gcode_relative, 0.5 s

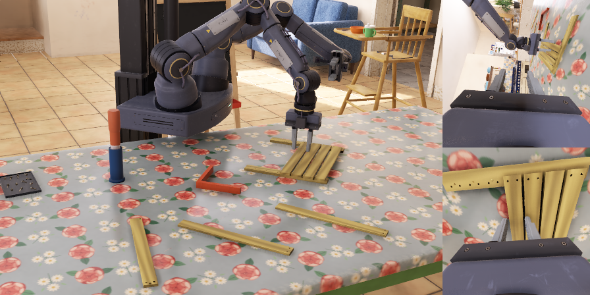R 486 -92 788, -1 0 -100, 100 -3 -1, 37. L 521 226 981, 0 -100 0, -1 0 -100, 46. Base. Camera 802 -1833 1446, -30 88 -36, 94 33 2

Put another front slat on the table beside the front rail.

T1 G91 G1 X1.3 Y-16.9 Z22.0 A-0.1 B0.1 C3.1 S52.0
